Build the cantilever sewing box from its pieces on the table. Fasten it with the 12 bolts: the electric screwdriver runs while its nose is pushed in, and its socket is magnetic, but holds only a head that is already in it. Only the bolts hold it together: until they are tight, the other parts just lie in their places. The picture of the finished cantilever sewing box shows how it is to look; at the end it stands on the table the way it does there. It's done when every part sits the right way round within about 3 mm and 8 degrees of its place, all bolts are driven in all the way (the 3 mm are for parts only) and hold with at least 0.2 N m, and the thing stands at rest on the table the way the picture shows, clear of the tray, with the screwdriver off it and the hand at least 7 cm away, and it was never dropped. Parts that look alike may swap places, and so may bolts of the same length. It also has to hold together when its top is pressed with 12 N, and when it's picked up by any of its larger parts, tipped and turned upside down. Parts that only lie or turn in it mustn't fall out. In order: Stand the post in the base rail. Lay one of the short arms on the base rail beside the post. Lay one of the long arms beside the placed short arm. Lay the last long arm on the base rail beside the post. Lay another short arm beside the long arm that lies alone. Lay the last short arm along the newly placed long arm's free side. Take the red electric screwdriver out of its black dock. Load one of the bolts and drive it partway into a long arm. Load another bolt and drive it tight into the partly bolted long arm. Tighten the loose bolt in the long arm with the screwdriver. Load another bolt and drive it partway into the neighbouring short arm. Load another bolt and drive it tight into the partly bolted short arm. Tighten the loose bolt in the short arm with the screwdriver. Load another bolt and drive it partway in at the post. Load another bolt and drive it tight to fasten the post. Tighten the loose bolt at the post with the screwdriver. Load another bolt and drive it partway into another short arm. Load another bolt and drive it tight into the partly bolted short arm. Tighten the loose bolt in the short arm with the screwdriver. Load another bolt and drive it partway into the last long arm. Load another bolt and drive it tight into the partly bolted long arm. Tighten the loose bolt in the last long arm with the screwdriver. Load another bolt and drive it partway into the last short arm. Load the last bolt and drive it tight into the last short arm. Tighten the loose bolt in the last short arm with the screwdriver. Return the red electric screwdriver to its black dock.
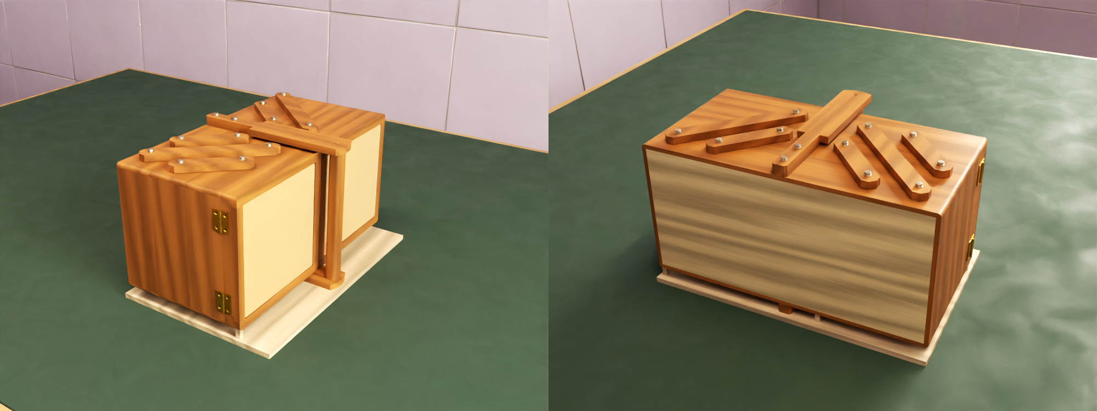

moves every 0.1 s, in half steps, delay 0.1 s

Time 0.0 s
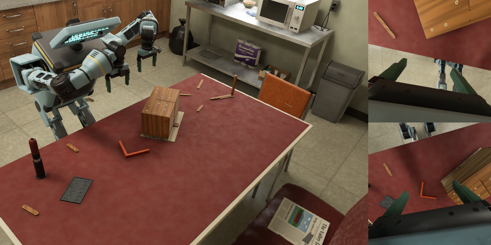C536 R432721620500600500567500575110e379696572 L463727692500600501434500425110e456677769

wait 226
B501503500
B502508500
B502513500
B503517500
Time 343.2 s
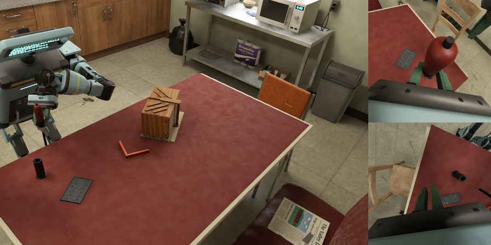C536 R329728488500600500515500599011e256695498 L364721533505570429400501494033e415719611

L574464558500498500500
L574466554e546492564
L576466552
L579470556
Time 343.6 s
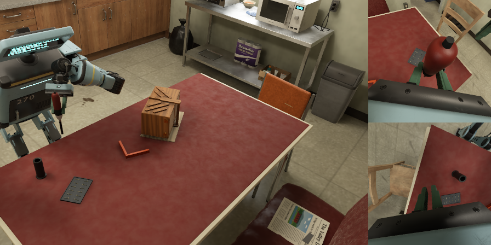C536 R329727488500600500515500599011e256694498 L380713545505570429400501493033e426717624

L579476558
L581472556
L583470557
L582470561
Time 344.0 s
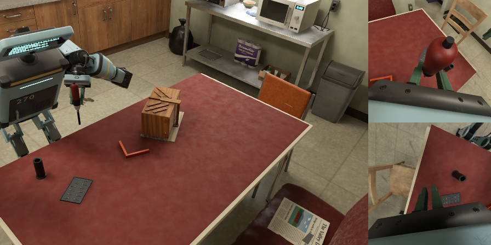C536 R329728488500600500515500599011e256694498 L398707558505570429400500493033e434717640

L579472564
L580476565
L579480562
L577480557
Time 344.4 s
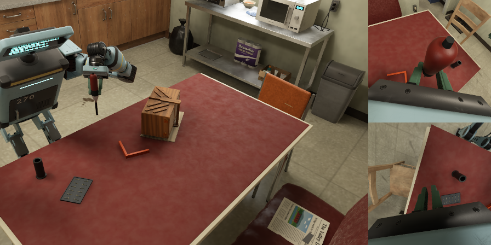C536 R329727488500600500515500599011e256694498 L415702572505571429400500493033e438717657

L567482549
L549486535
L530488522
L514494509
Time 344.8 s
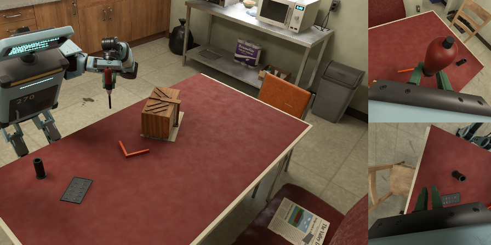C536 R329727488500600500515500599011e256694498 L428699581505571429400500493033e439718669

hold
hold
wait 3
B503500500
B514500500
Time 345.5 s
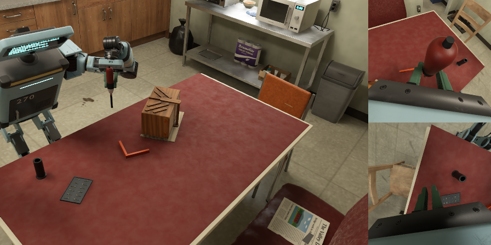C536 R329728488500600500515500599011e256694498 L429698582505571430400501493033e440718670

B529500500
B543500500
B552500500
L503500497 B556500500
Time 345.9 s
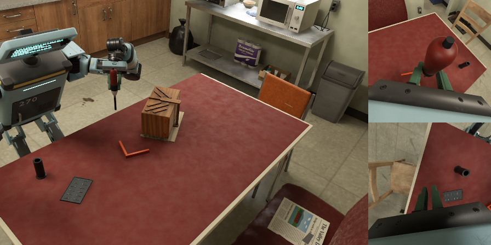C536 R337727481500600500515500599011e264694491 L437698575506571429400501493033e448718663

B552500500
B544500500
B531500500
B515500500
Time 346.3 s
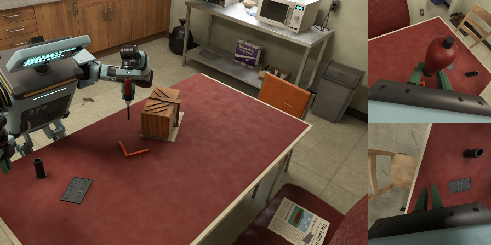C536 R355728465499600500515500599011e281694475 L455699558505571430400500493033e464718647

hold
hold
hold
hold
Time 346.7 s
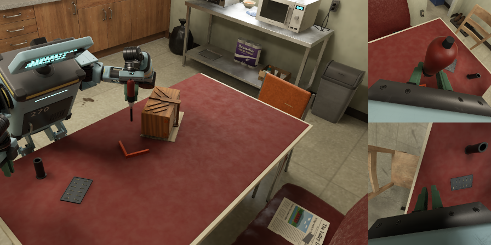C536 R357727463500600500515500599011e284694472 L456698557505571429400501493033e467718644

hold
hold
hold
hold
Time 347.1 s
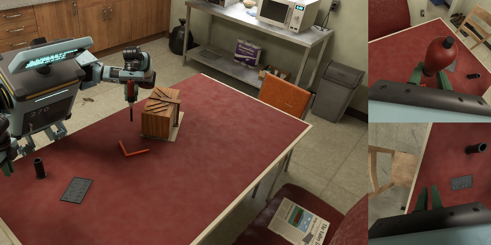C536 R357728463500600500515500599011e284694473 L457698556505571430400500493033e467718644

hold
hold
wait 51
R501502503 L499500502
R510508508 L499508502
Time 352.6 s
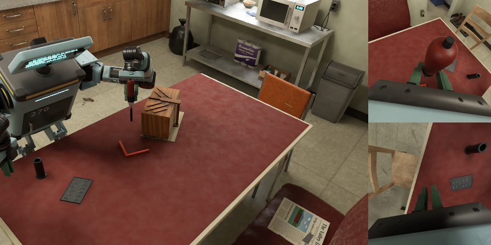C536 R357728463500600500515500599011e284694473 L457698556505571429400501493033e467718644

R520518516 L501518503
R534532528 L501530503
R546544537 L501534503
R554554544 L501526503
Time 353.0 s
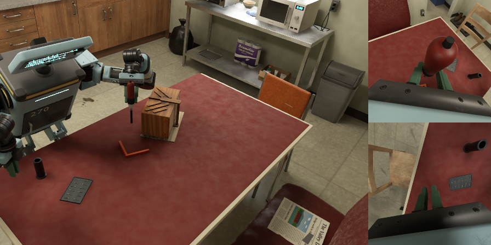C536 R361732466500600500515500599011e287695472 L457702557506571429400501493033e467720646

R560560546 L501516503
R561558547e555508497
R560556546 L500500500
R559556548
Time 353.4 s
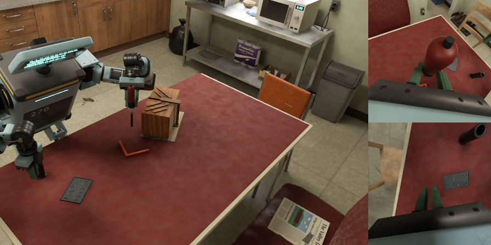C536 R374744476499600500515500599011e298697471 L457707557505571429400501493033e467723648

R559558548 L500496500500500500500
R558558545 L500500500
R556556545e561516508
R559556548
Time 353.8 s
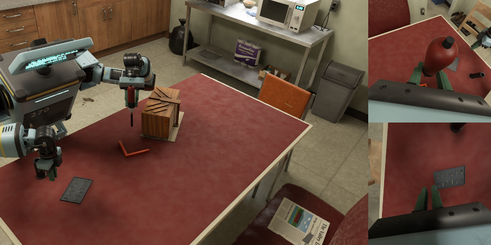C536 R387757486499600500515500599011e312701471 L457707557505571430400500493033e467723648

R561556549
R560556546
R555554542
R551550541e557522524
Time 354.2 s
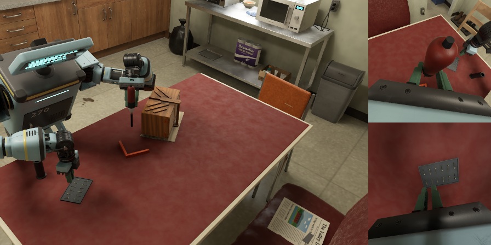C536 R400769497499600500515500599011e327707475 L457707557505571430400500493033e467723648

R543544538
R532532527
R522520517501500498500
R511508506
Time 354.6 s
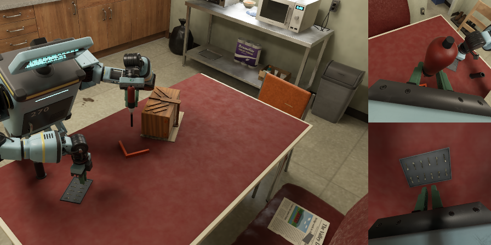C536 R410779505499600500515500599011e338711480 L457707557505571430400500493033e466723648

hold
hold
hold
hold
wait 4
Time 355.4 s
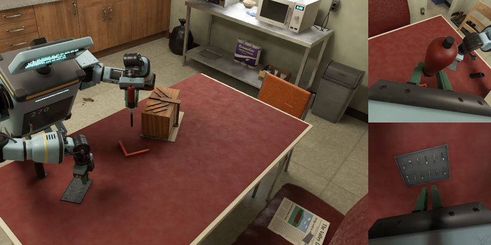C536 R411780505500600500515500599011e339712480 L457707557505571430400500493033e467723648

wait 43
R499500502500500500503
R495506502
R488514504500502500496
R482526508
R478534513500502500500
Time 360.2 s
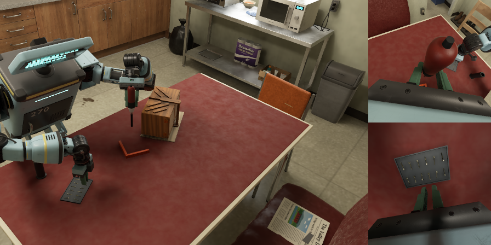C536 R410782506500600500516500599010e338713480 L457707557505571430400500493033e467723648

R483534511
R494526504
R500516500
hold
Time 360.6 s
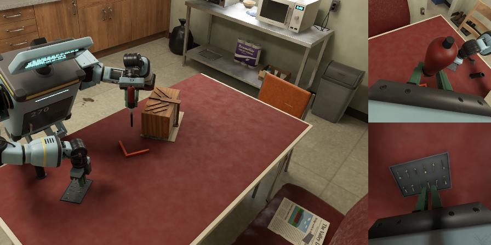C536 R407788508500600500517500599010e337717479 L457707557505571430400500493033e467723648

hold
hold
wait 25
R499502497
R499506497e500496500
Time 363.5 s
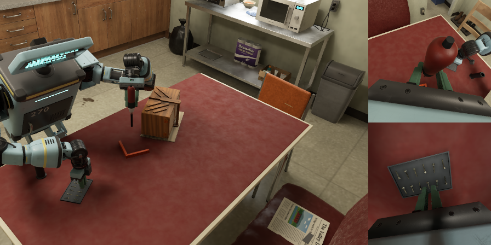C536 R407789508500600500517500599010e337717479 L457707557505571430400500493033e467723648

R499510497
R501510498
R499510497
R499508497
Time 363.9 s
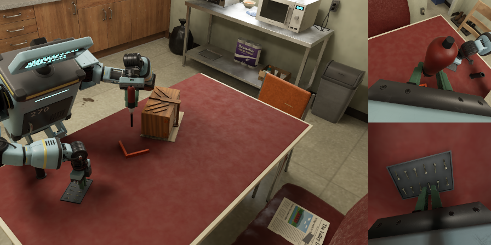C536 R407791507500600500517500599010e337717479 L457707557505571430400500493033e466723648

R498508499
R499508502
R501506503
R502506501
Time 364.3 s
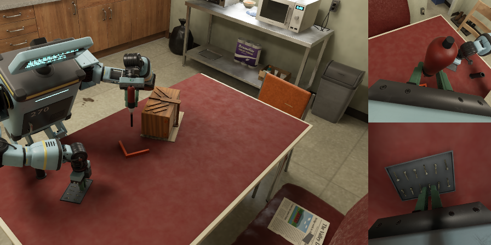C536 R407793507500600500517500599010e337718479 L457707557505571430400500493033e467723648

R500506500
R498508499
R498508499
R500506500
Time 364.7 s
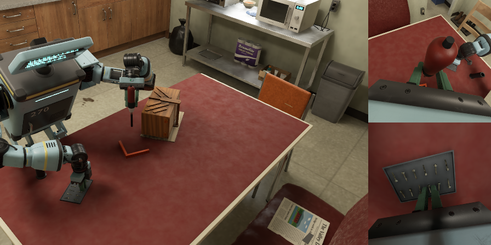C536 R407794507500600500517500599010e337719480 L457707557505571430400500493033e467723648

R500500500
hold
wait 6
R500500500498500499490
hold
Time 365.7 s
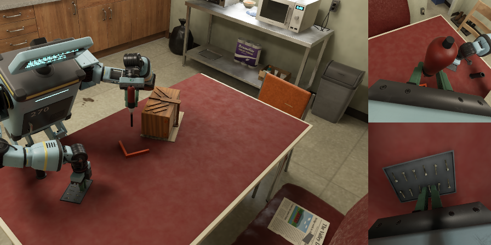C536 R407794507500600500517500599010e337719480 L457707557505571430400500493033e467723648

R500500500500500500500
hold
hold
hold
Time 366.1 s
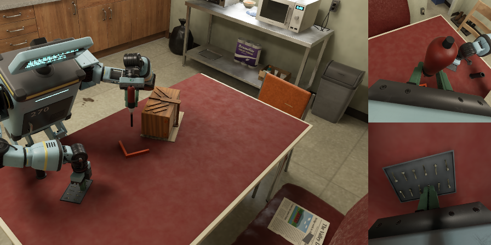C536 R407794507500600500517500599002e337719480 L457707557505571430400500493033e467723648

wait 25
R500490500
R500478500
R503466503500486494500
R510460508500462483500
R522456517497442475500
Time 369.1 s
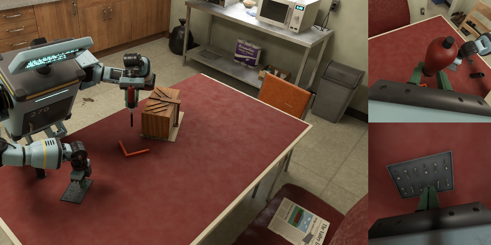C536 R407790507502600500512500599002e336717479 L457707557505571430400500493033e467723648

R531460531492432469500e488482493
R537466538489428468500
R541468539485426466500
R545470540480428467500
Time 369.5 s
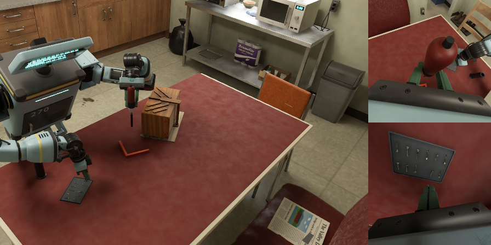C536 R413781513523597501465508593002e333714477 L457707557505571430400500493033e467723648

R547470546477430466500e512488507
R549472546470432465500
R547472546466434466500
R544476549463438467500
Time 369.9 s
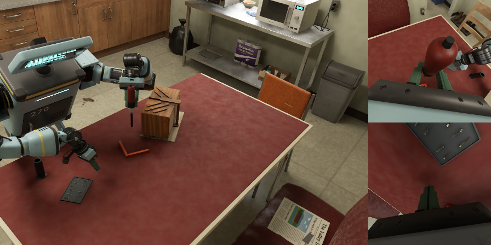C536 R424774523547588503427537558002e335712478 L457707557505571430400500493033e466723648

R544474553460440464500
R546476554456442464500e530490518
R546476547451444465500
R547474546450448464500
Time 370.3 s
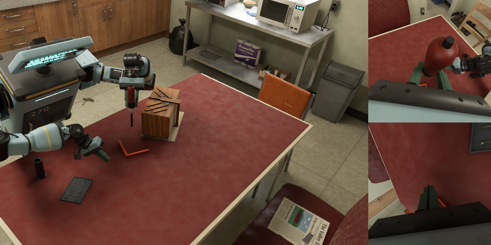C536 R433769534567574504426567506002e341710481 L457707557505571430400500493033e466723649

R545474545447452465500
R545470545441456463500
R546470547439460462500
R543470546439464464500e542490535
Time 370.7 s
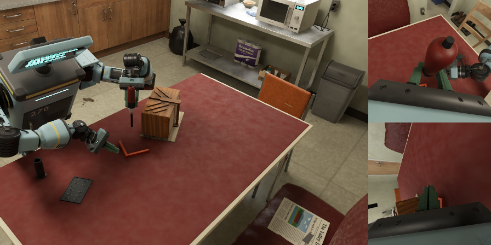C536 R444763544583556505453574452002e349709487 L457707557505571430400500493033e466723649

R539466545437468463500
R534462541435472463500
R533458538431476461500e538476542
R528454532432480464500
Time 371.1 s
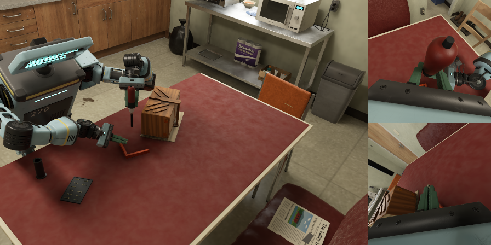C536 R452756554594533506489548413002e357706495 L457707557505571430400500493033e466723648

R523450524437486468500
R511456515453492476500
R504464506475496486500
R500476500489498494500
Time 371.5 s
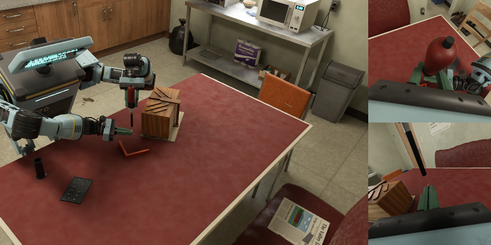C536 R457746560599513507506505400002e363699503 L457707557505571430400500493033e466723648

hold
hold
R500500500
hold
hold
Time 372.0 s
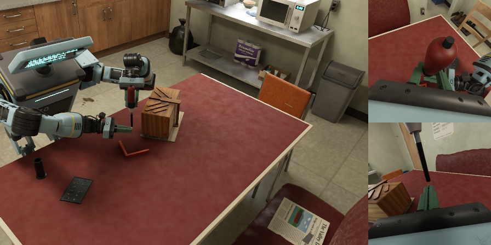C536 R457743560599511507507500400002e363697503 L457707557505571430400500493033e466723648

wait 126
R500494500
R501486498
R501484496
R501488498
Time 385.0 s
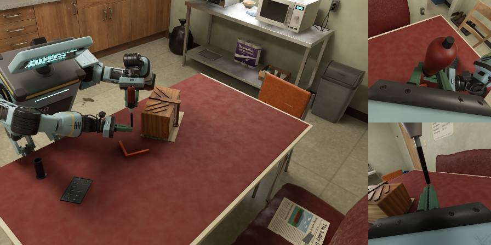C536 R458741559599511507507500400002e363696503 L457707557505571430400500493033e466723648

R500490500
R500486500
R500484500
R500484500e499486504
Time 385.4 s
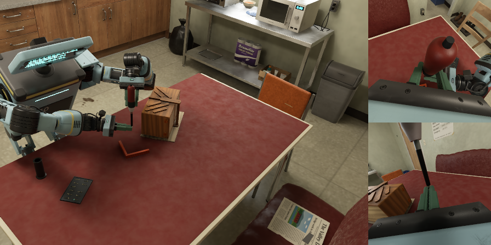C536 R458739559599512507507500400002e362694502 L457706557505570429400500493033e466723648

R502486501
hold
R499494502
R498494499
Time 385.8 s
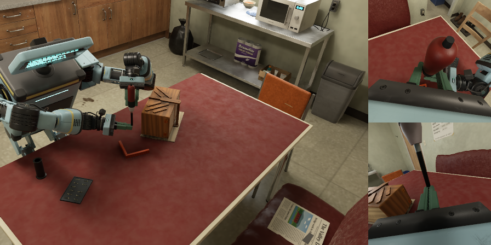C536 R458738559599511507507500400002e362693503 L457706557505570429400500493033e467723648

R499496497
R501496498
R500500500
R499502502
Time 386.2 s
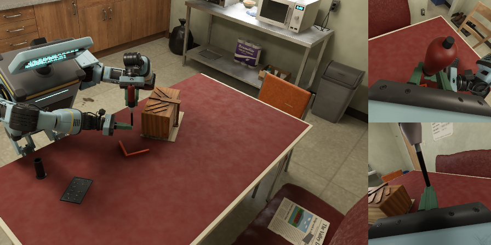C536 R458738559599511507507500400000e362692503 L457706557506570429400501493032e467723648

R499506502
R499508502
R500506500
R500498500 L500496500500500500500
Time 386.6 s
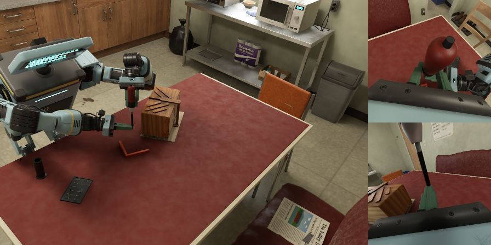C536 R457739559599511507507500400000e362694503 L457707557506571430400502493033e467723648

hold
hold
hold
hold
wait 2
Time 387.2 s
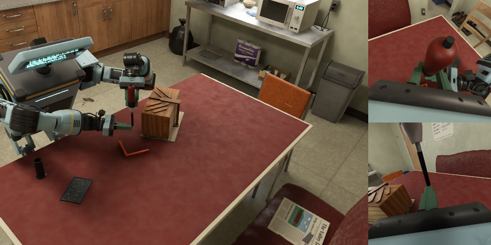C536 R457739559599511507507500400000e362694503 L458706557506571430400502493033e467722648

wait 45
R500500500500500500514
R500500500500500500511
hold
hold
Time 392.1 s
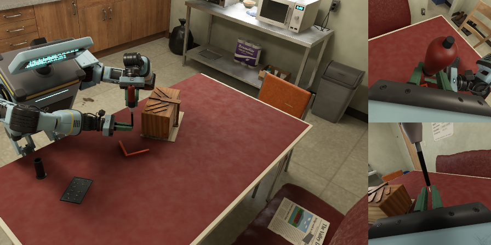C536 R457739559599511507507500400014e362694503 L457706557506571430400502493033e467722648

R498500499
R490504498
R476508495499502502497 L499498502
R464516478498508506500 L499486502
